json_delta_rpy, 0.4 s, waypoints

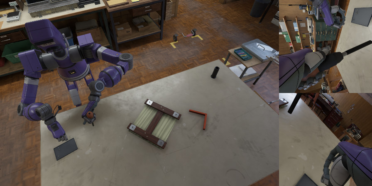R 564 -135 148, 11 -6 -99, 95 31 8, 0, tips 18 40 106, 20 53 108, 7 44 64, -10 42 57. L 652 85 305, 81 13 -58, -16 99 1, 0, tips 65 -96 79, 21 -30 72, 5 -26 64, -11 -25 57. Base. Camera 1136 202 1119, -58 19 -79, 37 93 -5

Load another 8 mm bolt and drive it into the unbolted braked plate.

{"right": {"position": {"x": -4.8, "y": 14.9, "z": 6.0}, "rotation": {"roll": -1.9, "pitch": -1.7, "yaw": 17.8}, "thumb": {"thumb_x": 0.5, "thumb_y": 2.3, "thumb_z": -1.4}, "index": {"index_x": 0.5, "index_y": -3.9, "index_z": -2.9}, "middle": {"middle_x": 0.0, "middle_y": 0.1, "middle_z": -0.9}, "ring": {"ring_x": 0.0, "ring_y": -0.5, "ring_z": -0.9}}, "left": {"position": {"x": 6.5, "y": -24.1, "z": 0.0}, "rotation": {"roll": -2.6, "pitch": 4.2, "yaw": -4.2}, "thumb": {"thumb_x": -0.7, "thumb_y": -0.6, "thumb_z": 0.9}, "index": {"index_x": 0.0, "index_y": -0.1, "index_z": -3.0}, "middle": {"middle_x": -0.4, "middle_y": -4.2, "middle_z": -2.8}, "ring": {"ring_x": 0.4, "ring_y": -2.9, "ring_z": -3.0}}, "base": {"forward": 0.0, "left": -0.2, "turn_left": 0.0}}
